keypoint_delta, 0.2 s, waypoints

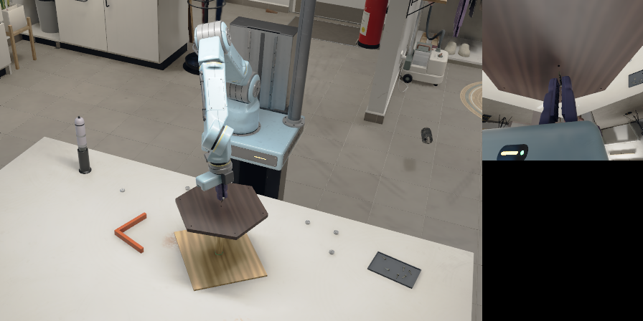R 4 1023 1343, 12 99 -6, 79 -5 62, 6. Base. Camera 1266, 3 56 83, 100 -6 0

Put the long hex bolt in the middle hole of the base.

R499502501505500503497501496 B500500500
